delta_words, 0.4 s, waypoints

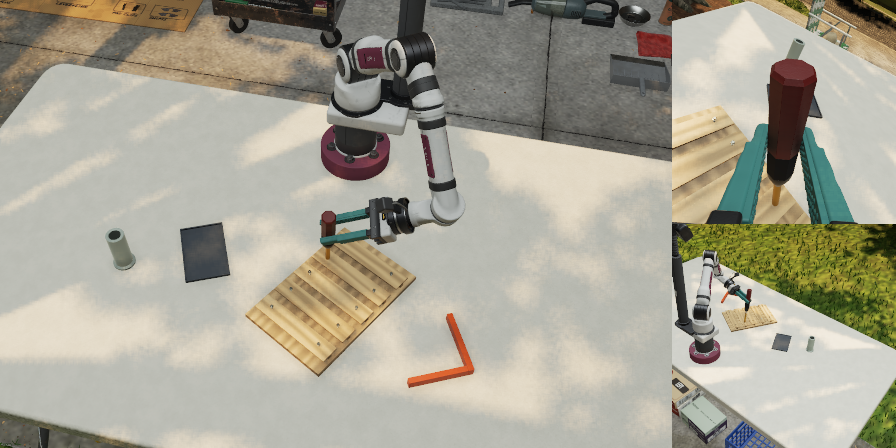R -10 1074 860, -91 41 9, -3 -28 96, 28. Camera 1241, 1 77 63, 100 -1 0

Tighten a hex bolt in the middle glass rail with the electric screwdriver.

R right 1 down 3 near 23 tipaway 8 ccw 1 close 28
